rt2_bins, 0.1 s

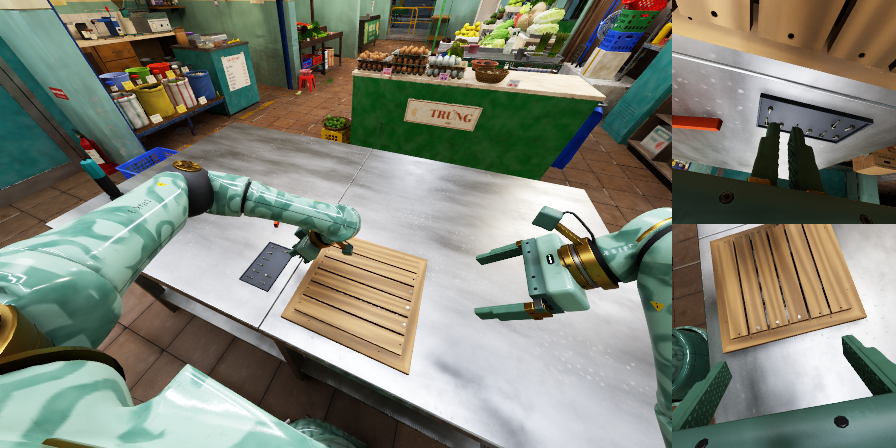R 461 -136 192, 1 59 -81, 100 -3 -1, 110. L 473 289 61, -2 65 -76, -100 -3 0, 10. Base. Head 23 46. Camera 162 32 561, 64 27 -72, 39 -92 0

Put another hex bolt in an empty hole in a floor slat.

0 128 128 128 128 128 128 1 126 137 125 137 128 128 231 128 128 128 128 128
